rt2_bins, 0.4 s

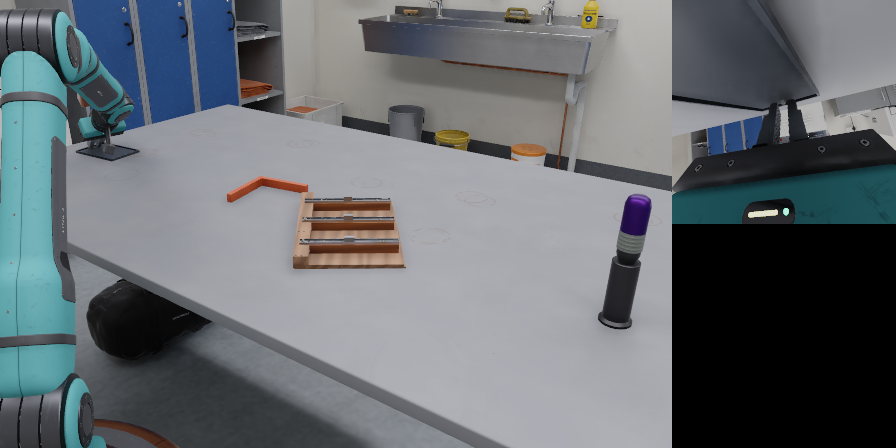R 394 934 21, -11 76 -64, -99 -14 0, 12. Base. Camera 40 -858 526, 49 77 -41, 84 -54 -1

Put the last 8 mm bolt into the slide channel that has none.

0 128 128 126 128 128 128 227 128 128 128
